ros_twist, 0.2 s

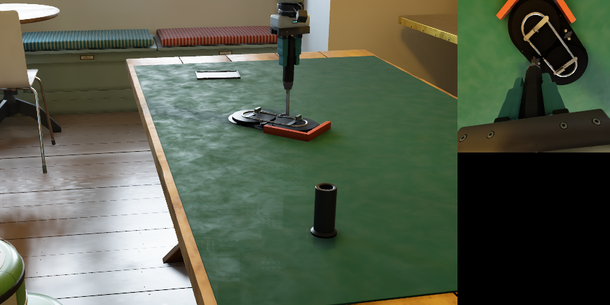R 848 190 168, 0 -1 -100, -97 -25 0, 28. Base. Camera 331 -1610 578, 18 92 -34, 98 -19 0

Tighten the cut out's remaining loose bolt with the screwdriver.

twist: {linear: {x: 0.001, y: 0.000, z: -0.013}, angular: {x: 0.00, y: 0.00, z: 0.00}}
gripper: {position: 0.000}
cmd_vel: {linear: {x: 0.000, y: 0.000}, angular: {z: 0.00}}
